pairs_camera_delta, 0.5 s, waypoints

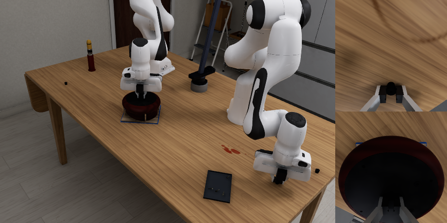R -132 -79 1541, -3 84 54, 100 6 -4, 7. L 424 263 1186, -2 85 53, 95 19 -26, 15. Camera 859, 3 -85 -53

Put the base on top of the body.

R: position x=+2 y=-2 z=+2 rotation rx=-0.4 ry=-0.2 rz=+0.2 grip=-7 | L: position x=+0 y=-1 z=+0 rotation rx=+0.2 ry=-0.3 rz=+0.5 grip=-5
